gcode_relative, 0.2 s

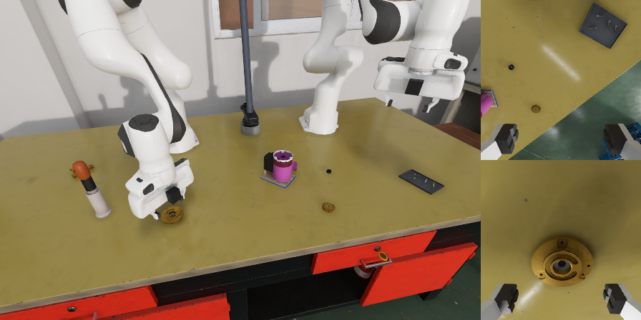R 515 -366 52, 0 0 -100, -68 73 1, 80. L 502 367 290, 0 0 -100, 73 69 0, 80. Camera 1067 -222 563, -82 12 -56, 18 98 -4

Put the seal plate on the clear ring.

T1 G91 G1 X0.3 Y1.1 Z-10.0
T2 G91 G1 X0.0 Y0.1 Z0.0
